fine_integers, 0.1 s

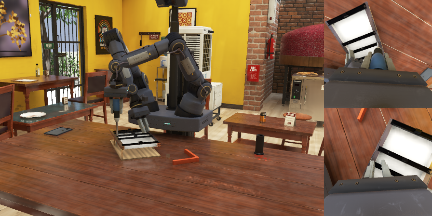R 357 16 92, 14 48 -87, 96 -27 0, 20. L 460 -92 200, -1 1 -100, 34 -94 -1, 34. Base. Camera 1743 776 535, -88 -42 -20, -44 90 2
35677,1624,9241,-22005,-16753,-5933,1956,45997,-9224,20033,-30867,-5462,147,3399,0,0,0

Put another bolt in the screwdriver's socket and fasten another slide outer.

35688,1286,10792,-22164,-16527,-5861,1956,46006,-9264,20456,-30938,-5454,114,2388,3,-7,0
